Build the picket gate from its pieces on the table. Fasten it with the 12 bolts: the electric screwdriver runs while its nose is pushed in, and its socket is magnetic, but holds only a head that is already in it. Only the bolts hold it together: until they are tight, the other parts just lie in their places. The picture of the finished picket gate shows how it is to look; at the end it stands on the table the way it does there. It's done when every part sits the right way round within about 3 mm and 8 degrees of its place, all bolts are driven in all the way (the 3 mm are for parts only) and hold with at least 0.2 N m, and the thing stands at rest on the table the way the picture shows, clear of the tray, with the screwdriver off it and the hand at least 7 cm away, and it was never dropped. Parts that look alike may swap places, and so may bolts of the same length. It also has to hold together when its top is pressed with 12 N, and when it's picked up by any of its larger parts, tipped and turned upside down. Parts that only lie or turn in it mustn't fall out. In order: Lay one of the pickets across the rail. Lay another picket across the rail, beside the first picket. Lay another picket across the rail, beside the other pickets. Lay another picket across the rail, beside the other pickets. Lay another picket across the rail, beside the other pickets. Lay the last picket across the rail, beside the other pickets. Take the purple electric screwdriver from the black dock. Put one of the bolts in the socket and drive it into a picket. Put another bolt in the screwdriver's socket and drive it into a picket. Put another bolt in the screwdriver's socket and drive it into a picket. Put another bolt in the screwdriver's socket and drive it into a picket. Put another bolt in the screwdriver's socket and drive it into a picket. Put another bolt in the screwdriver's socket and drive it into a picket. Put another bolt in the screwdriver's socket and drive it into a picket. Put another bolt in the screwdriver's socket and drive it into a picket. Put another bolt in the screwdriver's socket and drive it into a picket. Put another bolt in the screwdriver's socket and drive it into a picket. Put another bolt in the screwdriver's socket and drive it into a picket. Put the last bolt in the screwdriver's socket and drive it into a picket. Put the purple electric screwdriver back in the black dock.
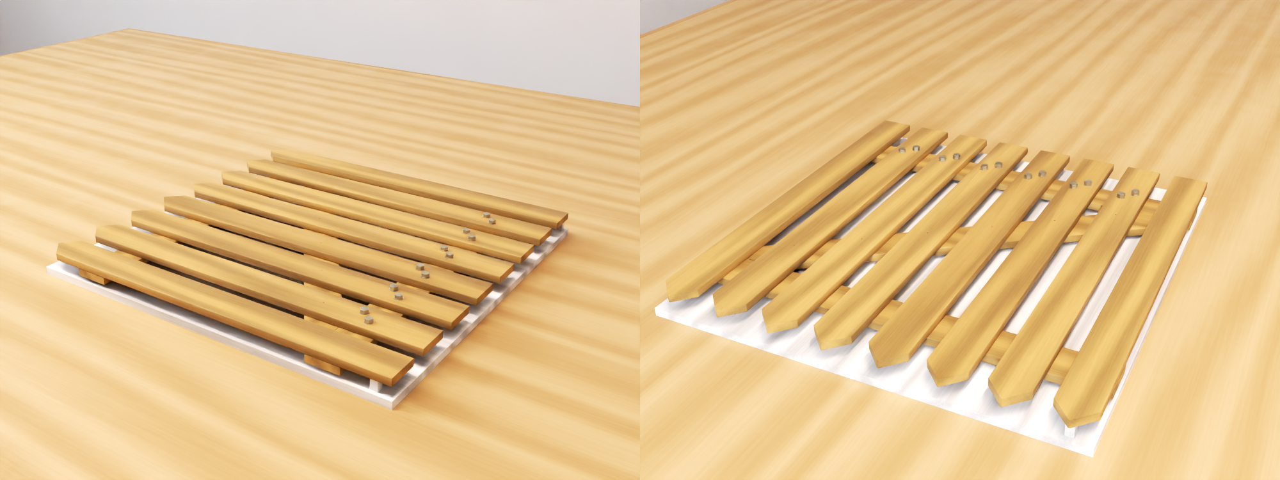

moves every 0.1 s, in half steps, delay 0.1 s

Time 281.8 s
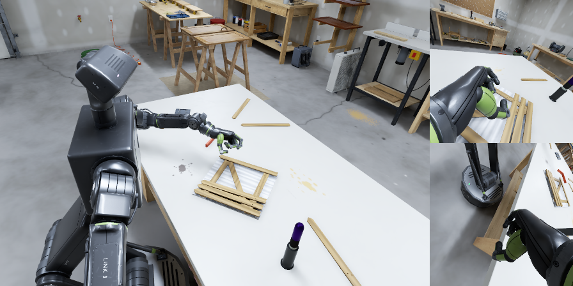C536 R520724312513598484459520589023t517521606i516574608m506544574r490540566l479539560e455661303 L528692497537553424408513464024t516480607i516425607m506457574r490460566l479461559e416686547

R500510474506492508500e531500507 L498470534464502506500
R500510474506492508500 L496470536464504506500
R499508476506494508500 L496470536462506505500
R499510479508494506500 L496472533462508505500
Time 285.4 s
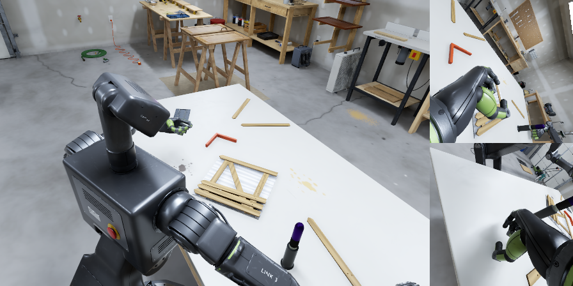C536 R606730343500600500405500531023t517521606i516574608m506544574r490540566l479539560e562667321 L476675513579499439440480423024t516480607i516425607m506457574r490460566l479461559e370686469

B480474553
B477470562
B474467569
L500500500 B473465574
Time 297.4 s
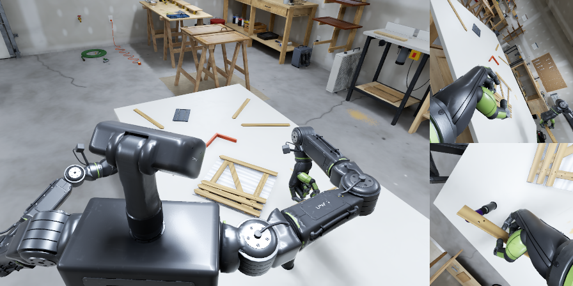C536 R586678415544538419460589521012t517528606i517566607m506545563r490543556l478542551e595628381 L436675456600499497497480402024t516480607i516425607m506457574r490460566l479461559e361687363

R458484523500520469500e467474543 L511498496
R455484523503518468500 L511494496
R451484525507518469500e461466541 L511498496
R450484526510518469500e458462538 L513500497
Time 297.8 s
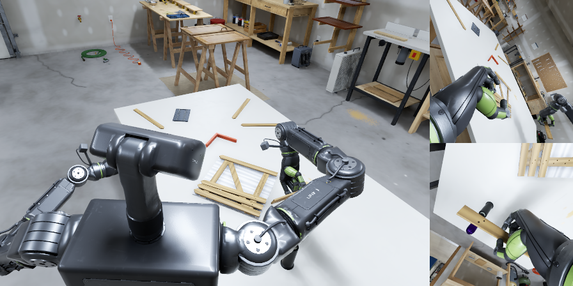C536 R578676420540530414483595525012t517528606i517566607m506545563r490543556l478542551e590624388 L439675456600499498497480402024t516480607i516425607m506457574r490460566l479461559e361688364

R450480529516518471500 L511498499
R449480528522518474500 L511496499
R449480528525516479500 L513498497
R452480528528516482500 L514498496
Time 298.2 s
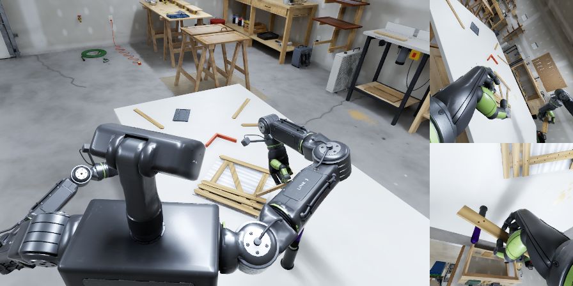C536 R567673426535531412507593536012t517528606i517566607m506545563r490543556l478542551e582618395 L441675456600499498497480402024t516480607i516425607m506457574r490460566l479461559e361688365

R453480526531516487500 L514498496
R457482524533514491500e486474504 L513498497
R458484523535514495500 L513498497
R462482521534514499500 L513498497
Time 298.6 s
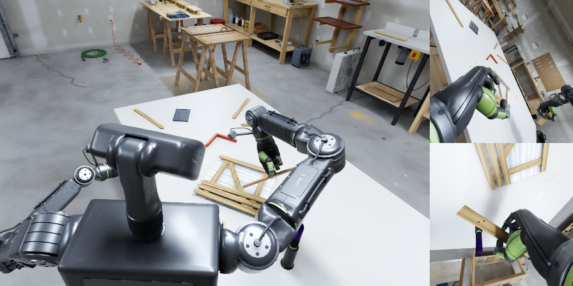C536 R556669433528550418523579556012t517528606i517566607m506545563r490543556l478542551e578612396 L444675456600499498497480402024t516480607i516425607m506457574r490460566l479461559e362688366

R466484519534514502500 L514498496
R469486519535514505500 L513498497
R470488517535514508500t500508497 L513498497
R472488516535512511500 L513498497
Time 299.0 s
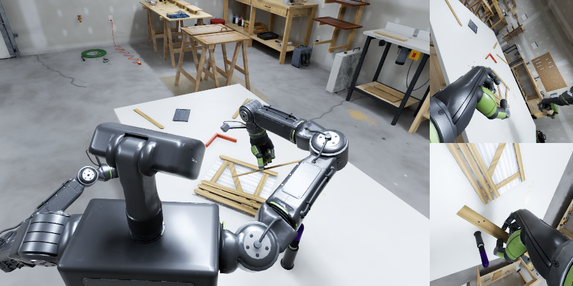C536 R549667438520568429527566570012t517528606i517566607m506545563r490543556l478542551e579610394 L447675456600499497497480402024t516480607i516425607m506457574r490460566l479461559e363688367

R475488515534512512500 L513498497
R476490514533514514500 L513498497
R476490514531514515500 L515498497
R476490514532512518500 L514498499
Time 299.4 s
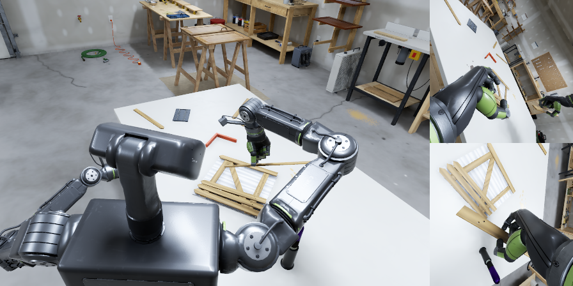C536 R542666442507585447530549582012t517528606i517565607m506545563r490543556l478542551e583610390 L449675456600499498497480402024t516480607i516425607m506457574r490460566l479461559e363688368

R479490513532512518500 L513496497
R480492512530512520500 L513498497
R481492510529512521500 L513498497
R481494510528512523500 L513498497
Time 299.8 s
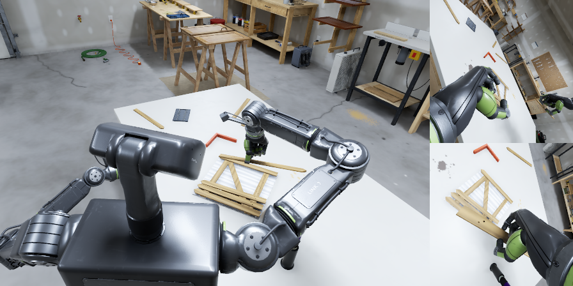C536 R537665447491594468532533589012t517528606i518565607m506545563r490543556l478542551e588612385 L452675456600499498497480402024t516480607i516425607m506457574r490460566l479461559e364689369

R483494512527512524500 L513498497
R481496513525510526500 L513498497
R481496513527510527500 L513498497
R481496513527510527500 L513498497
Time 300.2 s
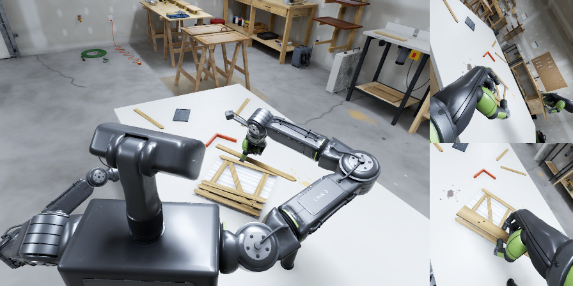C536 R532664451470595491535520591012t517528606i518565607m506545563r490543556l478542551e594617379 L456675456600499498497480402024t516480607i516425607m506457574r490460566l479461559e366689371

R483496512524508527500 L513496497
R483498512523508529500 L513496497
R483500514523506532500 L511498499
R483500514520506532500 L511500499
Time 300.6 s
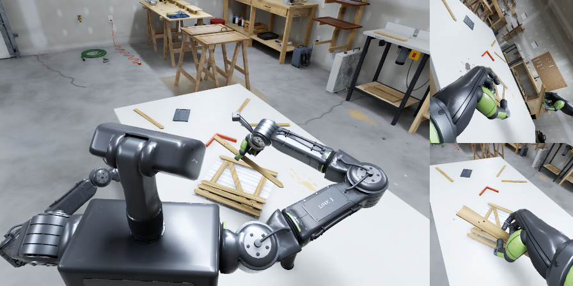C536 R528663454453588508538512592012t517528606i518565607m506545563r490543556l478542551e598622375 L458675455600499498497480402024t516480607i516425607m506457574r490460566l479461559e367690372

R483500514519504534500 L511500499
R480500515519502534500 L513498497
R482502516519502534500 L513496497
R482502516516500534500e505518494 L513496497
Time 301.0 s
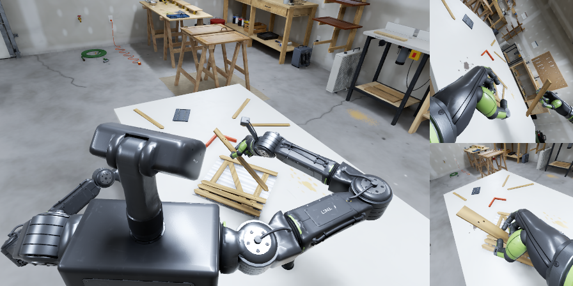C536 R523663459433572521538509592012t517528606i518565607m506545563r490543556l478542551e600628371 L461675456600499498497480402024t516480607i516425607m506457574r490460566l479461559e368691373

R483502517515498535500 L511498499
R484502520514498537500 L511498499
R481506520509494536500 L513500497
R479502522509492536500t500508496 L513498497
